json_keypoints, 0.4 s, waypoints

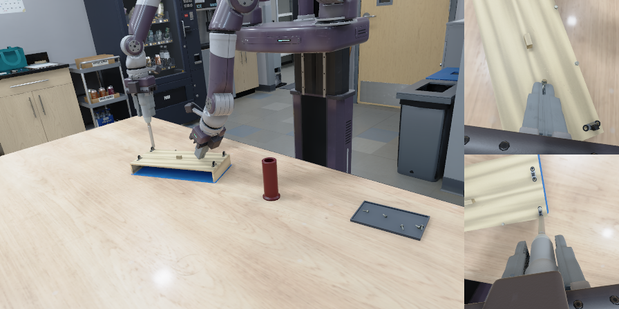R 479 -287 180, 0 1 -100, 43 -90 -1, 35. L 443 -52 69, 0 -59 -81, -100 1 0, 2. Base. Camera 1031 804 487, -59 -70 -39, -73 67 -10
{"right": {"points": [478.3, -288.5, 300.4, 466.7, -261.8, 180.7, 490.5, -311.8, 180.1]}, "left": {"points": [443.0, 18.9, 166.2, 431.8, -51.5, 69.1, 453.4, -51.7, 69.2]}, "base": [0.0, 0.0, 0.000]}

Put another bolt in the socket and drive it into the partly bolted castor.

{"right": {"points": [478.6, -287.9, 298.0, 474.7, -277.3, 178.2, 483.3, -295.3, 177.9]}, "left": {"points": [442.9, 18.9, 166.3, 432.3, -51.5, 69.2, 452.7, -51.7, 69.2]}, "base": [0.0, 0.1, 0.000]}
